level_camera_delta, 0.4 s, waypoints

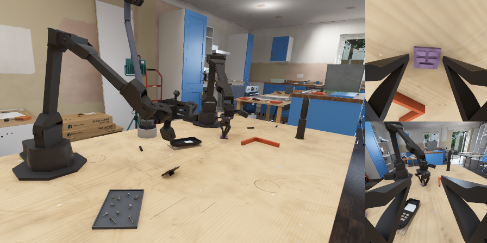R 36 125 798, 65 1 76, 76 1 -65, 50. L 236 318 1084, 0 100 0, 15 0 99, 56. Camera 337, 1 23 97, 100 -4 0

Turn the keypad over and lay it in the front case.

R500500500 L500505501500500500500
